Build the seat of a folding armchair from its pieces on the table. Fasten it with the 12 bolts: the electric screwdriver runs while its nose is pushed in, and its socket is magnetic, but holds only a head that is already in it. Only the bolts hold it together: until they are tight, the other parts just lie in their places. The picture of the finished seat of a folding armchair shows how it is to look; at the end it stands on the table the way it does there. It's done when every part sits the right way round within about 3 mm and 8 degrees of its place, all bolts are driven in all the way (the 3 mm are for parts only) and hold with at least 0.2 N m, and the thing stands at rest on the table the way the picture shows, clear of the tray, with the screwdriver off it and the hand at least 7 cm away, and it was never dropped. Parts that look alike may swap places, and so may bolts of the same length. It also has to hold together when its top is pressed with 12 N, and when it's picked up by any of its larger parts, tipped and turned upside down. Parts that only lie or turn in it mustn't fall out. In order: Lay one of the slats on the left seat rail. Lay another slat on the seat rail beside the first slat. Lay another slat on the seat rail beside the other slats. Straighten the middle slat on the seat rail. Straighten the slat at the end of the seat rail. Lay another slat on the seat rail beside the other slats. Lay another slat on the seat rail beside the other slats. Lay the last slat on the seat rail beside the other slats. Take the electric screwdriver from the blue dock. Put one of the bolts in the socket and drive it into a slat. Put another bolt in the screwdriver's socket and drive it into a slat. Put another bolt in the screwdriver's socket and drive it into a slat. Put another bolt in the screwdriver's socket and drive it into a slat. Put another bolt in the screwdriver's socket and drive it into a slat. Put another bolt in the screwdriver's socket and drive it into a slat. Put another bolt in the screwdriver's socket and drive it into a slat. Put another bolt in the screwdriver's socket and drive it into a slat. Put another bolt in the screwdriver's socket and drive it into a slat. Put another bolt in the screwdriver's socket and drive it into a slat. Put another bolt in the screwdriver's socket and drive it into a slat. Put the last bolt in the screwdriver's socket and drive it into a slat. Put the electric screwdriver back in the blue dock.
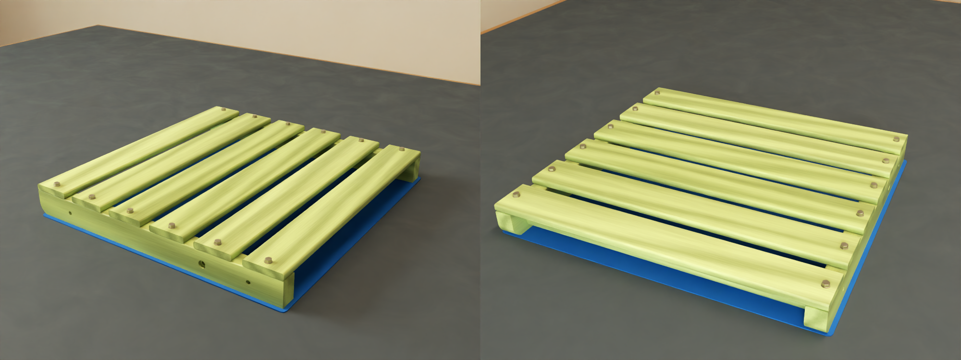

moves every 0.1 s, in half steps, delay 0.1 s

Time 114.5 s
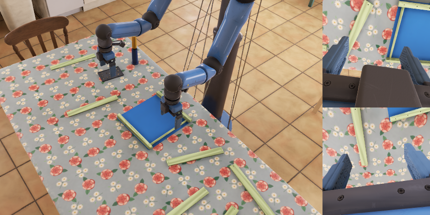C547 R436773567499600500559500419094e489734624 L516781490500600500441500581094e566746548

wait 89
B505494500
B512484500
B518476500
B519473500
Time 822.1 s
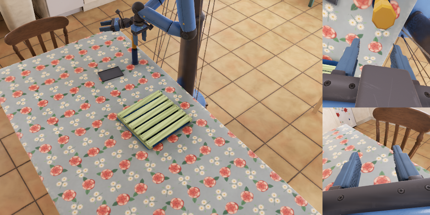C547 R402809719402517497497500600058e512756762 L474801664502600498572500570058e545756634

L509496490
hold
hold
hold
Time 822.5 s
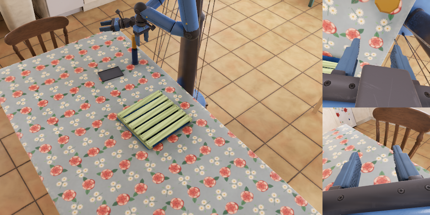C547 R402810720402518497497500600058e512756762 L475800663502600498572500570058e546756634

hold
hold
hold
hold
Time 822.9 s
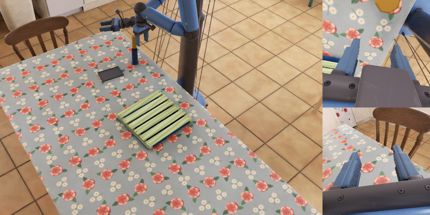C547 R402809719402517497497500600058e512756762 L476800663502600498572500570058e546756634

hold
hold
hold
hold
hold
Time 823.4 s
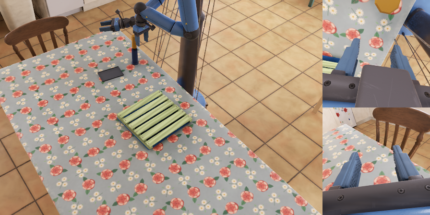C547 R402810720402517497497500600058e512756762 L475800663502600498572500570058e546756634

hold
hold
hold
hold
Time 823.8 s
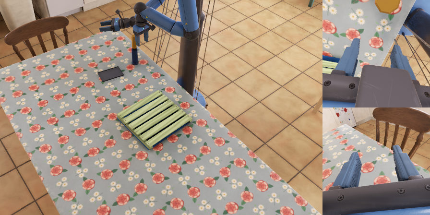C547 R402810720402517497497500600058e512756762 L475800663502600498572500570058e546756634

hold
hold
hold
hold
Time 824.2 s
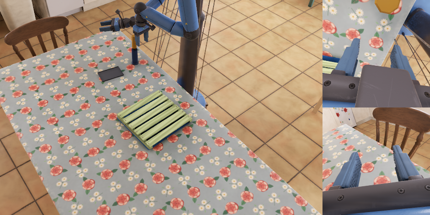C547 R402810720402517497497500600058e512756762 L475800663502600498572500570058e546756634

done
